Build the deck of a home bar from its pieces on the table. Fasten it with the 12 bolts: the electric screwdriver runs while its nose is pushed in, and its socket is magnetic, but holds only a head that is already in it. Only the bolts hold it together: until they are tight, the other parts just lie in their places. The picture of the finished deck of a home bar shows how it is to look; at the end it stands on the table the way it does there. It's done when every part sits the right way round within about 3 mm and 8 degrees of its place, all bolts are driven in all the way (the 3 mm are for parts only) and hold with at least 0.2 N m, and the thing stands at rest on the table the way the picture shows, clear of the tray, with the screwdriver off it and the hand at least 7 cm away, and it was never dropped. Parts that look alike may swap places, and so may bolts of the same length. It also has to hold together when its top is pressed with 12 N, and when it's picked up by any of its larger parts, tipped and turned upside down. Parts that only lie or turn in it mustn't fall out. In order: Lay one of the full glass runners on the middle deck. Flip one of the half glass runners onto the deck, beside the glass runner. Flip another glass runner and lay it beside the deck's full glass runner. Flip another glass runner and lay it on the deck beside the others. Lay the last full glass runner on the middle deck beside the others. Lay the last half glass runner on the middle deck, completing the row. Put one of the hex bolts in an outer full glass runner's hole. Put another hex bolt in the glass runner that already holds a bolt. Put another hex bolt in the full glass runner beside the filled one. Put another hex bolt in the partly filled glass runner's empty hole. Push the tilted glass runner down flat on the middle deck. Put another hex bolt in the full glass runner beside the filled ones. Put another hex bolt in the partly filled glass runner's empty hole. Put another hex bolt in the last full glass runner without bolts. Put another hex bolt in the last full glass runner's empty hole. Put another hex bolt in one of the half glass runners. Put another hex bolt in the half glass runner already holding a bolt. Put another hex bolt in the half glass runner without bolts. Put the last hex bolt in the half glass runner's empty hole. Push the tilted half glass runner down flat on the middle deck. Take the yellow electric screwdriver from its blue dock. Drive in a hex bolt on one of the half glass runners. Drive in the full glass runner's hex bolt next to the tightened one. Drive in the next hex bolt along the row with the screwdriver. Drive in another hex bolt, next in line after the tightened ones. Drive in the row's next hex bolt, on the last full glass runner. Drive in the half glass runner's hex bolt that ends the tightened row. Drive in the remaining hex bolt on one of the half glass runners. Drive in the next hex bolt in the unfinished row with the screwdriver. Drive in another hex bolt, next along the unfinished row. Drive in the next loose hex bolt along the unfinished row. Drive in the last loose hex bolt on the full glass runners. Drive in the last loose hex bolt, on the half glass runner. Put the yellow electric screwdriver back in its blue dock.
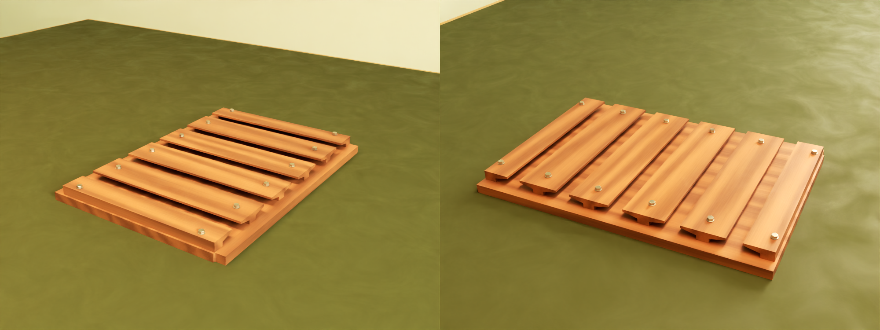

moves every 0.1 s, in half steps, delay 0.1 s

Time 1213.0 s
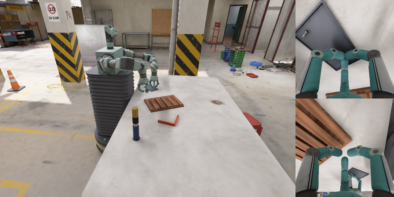C527 R496647567511599508445500583014t500485632i513508632m487508632e466565501 L518669640500600500588500548001t500510632i507496631m493496631e508603710

Li496502497
hold
Lt500497499i496502498m503502498
hold
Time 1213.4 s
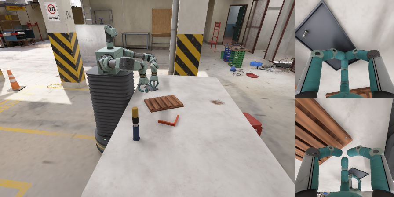C527 R496647567511599508445500583014t500485632i513508632m487508632e466565501 L518669640500600500588500548000t500509631i507496631m494496631e508603710

hold
Lm504502498
hold
hold
hold
Lt500497498i496502497
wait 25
L498496496
L498498500
hold
hold
